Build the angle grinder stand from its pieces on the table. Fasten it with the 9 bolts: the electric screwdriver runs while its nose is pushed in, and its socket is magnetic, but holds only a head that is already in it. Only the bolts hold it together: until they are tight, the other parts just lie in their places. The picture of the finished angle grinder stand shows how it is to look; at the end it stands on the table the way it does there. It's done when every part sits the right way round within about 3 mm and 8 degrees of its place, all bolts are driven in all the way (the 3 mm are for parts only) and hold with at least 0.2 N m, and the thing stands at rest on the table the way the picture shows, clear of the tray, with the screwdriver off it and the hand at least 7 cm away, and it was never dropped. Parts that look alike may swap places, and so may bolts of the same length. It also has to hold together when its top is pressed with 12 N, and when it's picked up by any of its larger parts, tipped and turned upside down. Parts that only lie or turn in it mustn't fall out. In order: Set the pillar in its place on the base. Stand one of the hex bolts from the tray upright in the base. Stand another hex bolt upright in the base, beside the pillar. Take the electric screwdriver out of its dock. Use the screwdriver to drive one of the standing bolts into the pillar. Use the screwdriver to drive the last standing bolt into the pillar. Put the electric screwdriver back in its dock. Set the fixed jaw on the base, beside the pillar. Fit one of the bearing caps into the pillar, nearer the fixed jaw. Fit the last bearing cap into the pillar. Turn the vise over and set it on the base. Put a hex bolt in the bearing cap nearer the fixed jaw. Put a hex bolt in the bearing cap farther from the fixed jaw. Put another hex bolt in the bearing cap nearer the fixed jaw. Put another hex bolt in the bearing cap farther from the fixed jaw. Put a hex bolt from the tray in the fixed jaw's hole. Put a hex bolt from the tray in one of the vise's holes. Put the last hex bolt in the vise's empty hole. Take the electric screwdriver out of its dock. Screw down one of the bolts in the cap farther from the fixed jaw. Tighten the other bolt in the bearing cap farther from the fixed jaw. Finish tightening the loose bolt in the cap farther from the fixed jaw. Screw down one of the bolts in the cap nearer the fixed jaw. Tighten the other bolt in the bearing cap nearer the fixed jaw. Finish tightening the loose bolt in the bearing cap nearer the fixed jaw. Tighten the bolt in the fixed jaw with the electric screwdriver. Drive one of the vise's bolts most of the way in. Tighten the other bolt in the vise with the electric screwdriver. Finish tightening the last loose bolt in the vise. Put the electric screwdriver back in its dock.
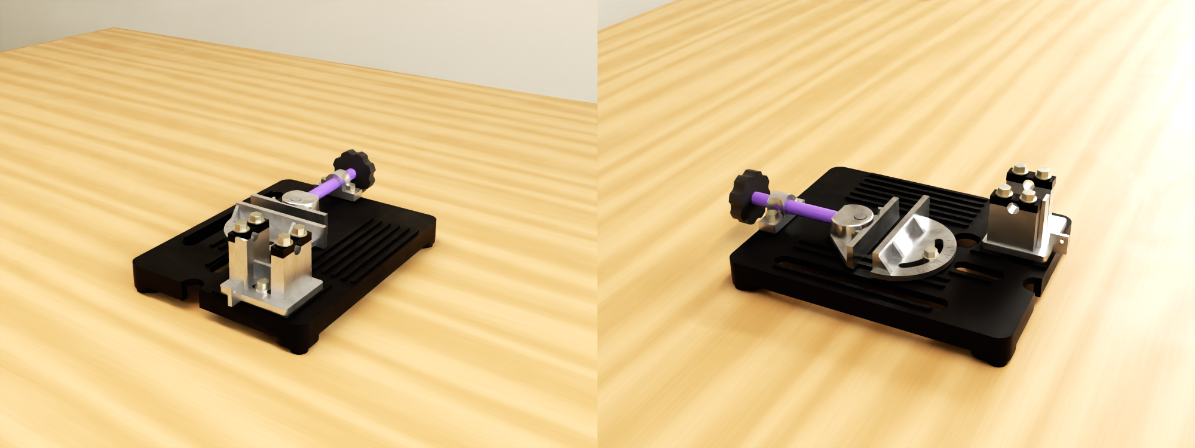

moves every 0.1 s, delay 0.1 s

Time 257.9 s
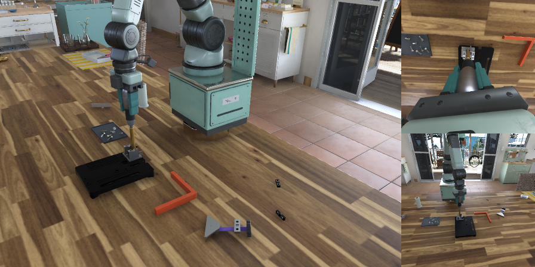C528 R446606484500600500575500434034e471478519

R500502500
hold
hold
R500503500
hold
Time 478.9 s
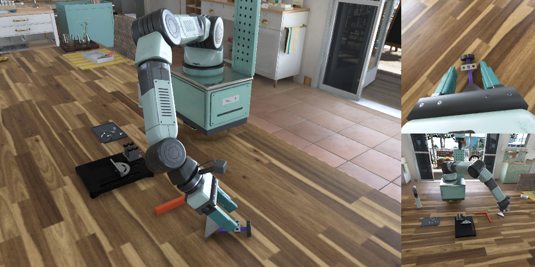C528 R522641402569572492489500401056e473541465

R511512499
R508510499
R505507500
R504503500
R502502499
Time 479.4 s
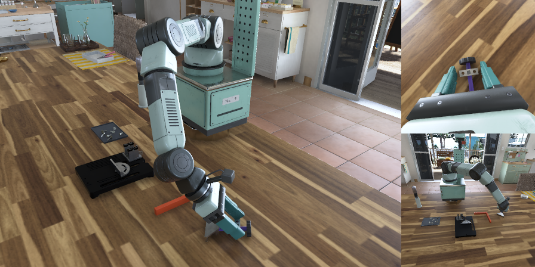C528 R526646402569572492489500401056e475547463

R502502499
hold
hold
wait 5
R499500501
R498500501
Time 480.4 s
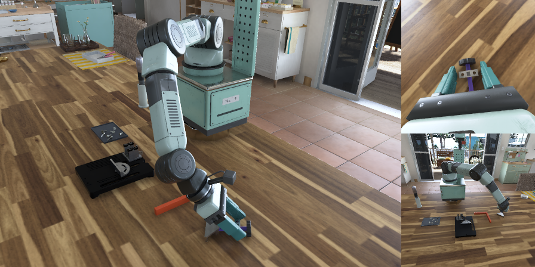C528 R527647401569572492489500401056e476547463

R498500500500501500460
R499500500500501500460
R500500500500500500460
R500500501500499500460
R500500500500500500490
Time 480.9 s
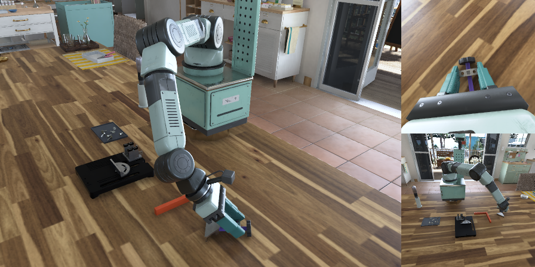C528 R526647402569572492488500401042e475547463

R500500500500500500490
R500500500500500500490
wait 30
R500496500
R500489500
R499480500501500502500
R498472503503498505500
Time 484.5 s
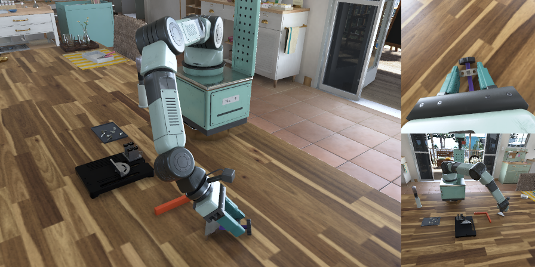C528 R526644402569572492488500401042e476543464

R497474506506496511500
R497483509510495517500
R498492510512494521500
R497497510513492523500
R496499510512492525500
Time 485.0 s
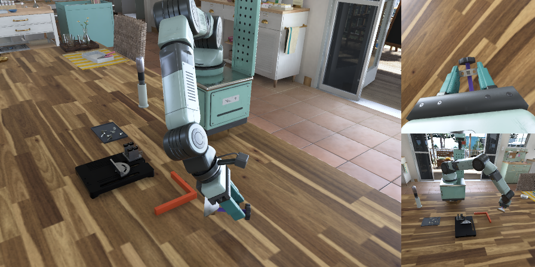C528 R525635405552585506494511401042e489532463

R495500511511493525500
R496500511510493526500
R495501511509492526500
R495502510507492526500
R495503509504493527500
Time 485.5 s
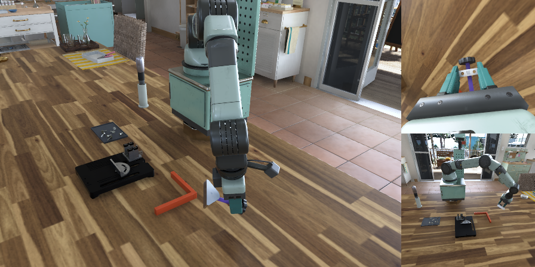C528 R523635411510595529498529404042e513533461

R495503508500493527500
R495503507497492527500
R496504507494491526500
R496505506491491526500
R496504504489491524500
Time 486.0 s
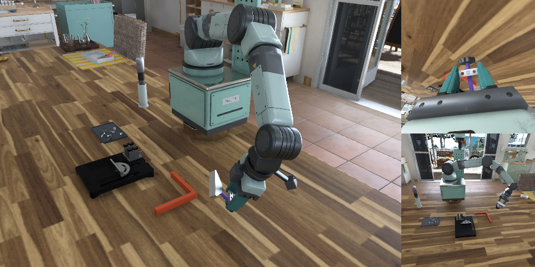C528 R521636415461588527496528404042e535538465

R497505504487490523500
R498507504486490522500
R498510505486491522500
R499512504488492518500
R499514502492495511500
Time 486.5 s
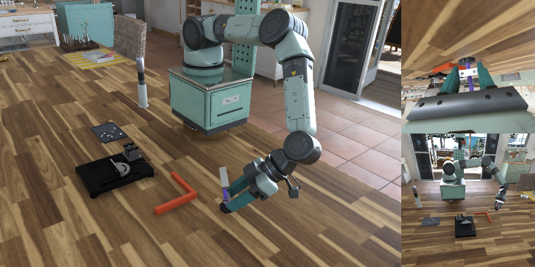C528 R519640417424565498506504400042e562547479

R499512501
R499507500499499502500
hold
R501500500500500500500
hold
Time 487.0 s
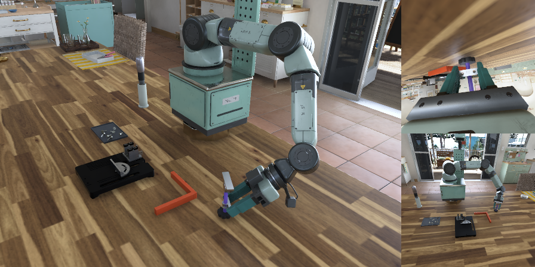C528 R519644418420559492510500400042e564552480

hold
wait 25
R500500500
R500502500
R500505500
R500506500
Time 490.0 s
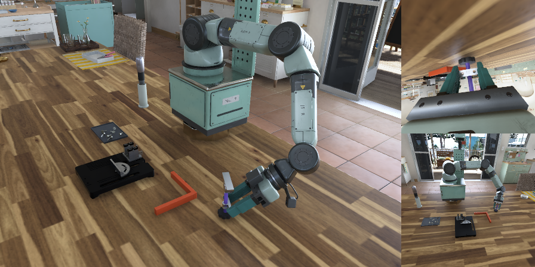C528 R519645418420560492509500400042e564552480

R500505500
R500504500
R500500500
hold
hold
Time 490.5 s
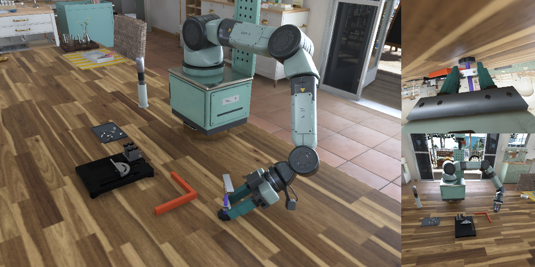C528 R519646418420559492509500400042e564554480

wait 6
R499500500500500500514
R499500500500500500508
hold
hold
hold
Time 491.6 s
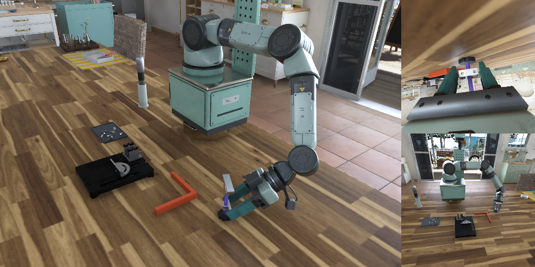C528 R519646418420559492509500400050e564553480

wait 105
R502498500
R506492501
R511485502
R515478502
R516472502
R511468501
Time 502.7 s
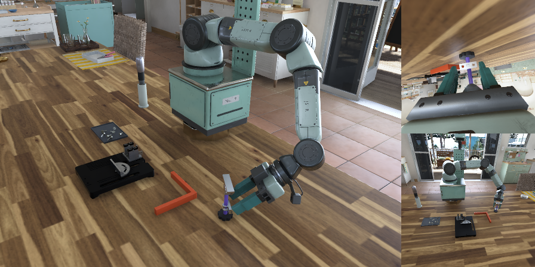C528 R524639418420560492509500400050e566547482

R506464501
R502461500501501499500
R499460500504502496496
R495458501508503489500
R492460503512505483491
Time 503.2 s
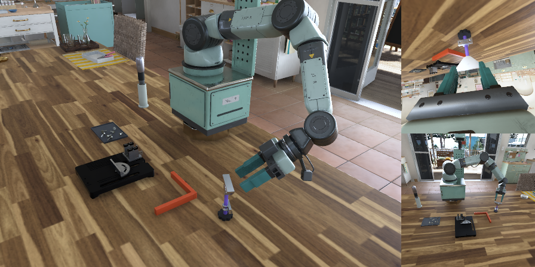C528 R526622418422562494508502400050e565534484

R490466503515507479500
R490473502516507477496
R490480502516507476500
R493487502515506476495
R492491502514507474500
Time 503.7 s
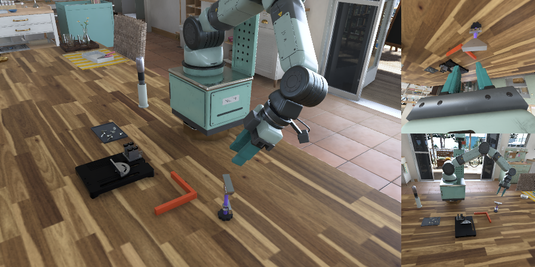C528 R521605420453586522503526403032e538513476

R493493501513507473496
R492496502511506473500
R491499502509506472500
R491502501507506472500
R492504499505507472497
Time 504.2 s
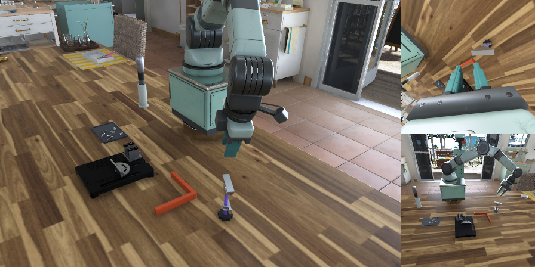C528 R517602421501591541510541409028e514513470

R491506497502507471500
R491509496500507471500
R492513497498507471500
R492515497496507471500
R492518497495508472500
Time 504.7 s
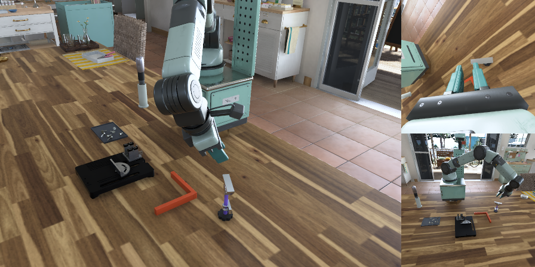C528 R513605420545580539518535408025e495518467

R492522496493508473500
R491527495492509473500
R490532495492509474500
R489539496492509475500
R491540496492508479500
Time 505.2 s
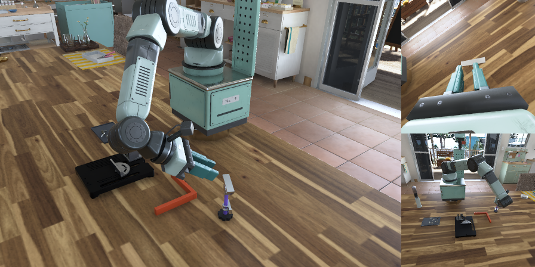C528 R508620417585548519516511402025e467541467

R493533497494506484500
R495521498496504490500
R498509499498502496500
hold
R501501500500500500500
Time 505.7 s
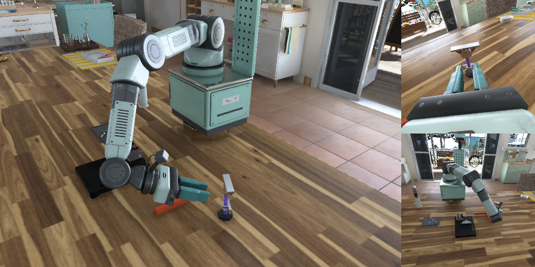C528 R505632416595531508509499400025e461556469

hold
hold
hold
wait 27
R503501501
R510504502
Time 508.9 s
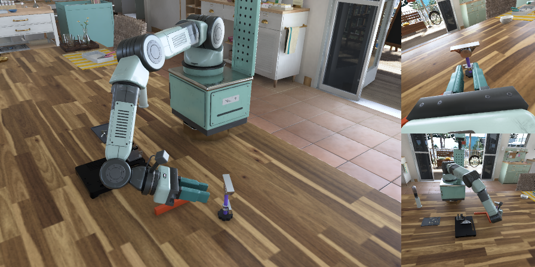C528 R506632416595531508509499400025e461557469

R517507503
R523510504
R524510504500500499500
R521507502
R515505501
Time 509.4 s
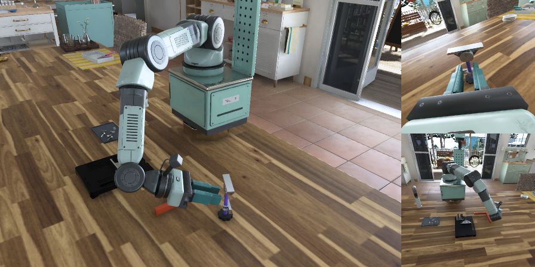C528 R515636418595530508509500400025e465558467

R510503501
R505502500
R503501500
R502500500
R501500500
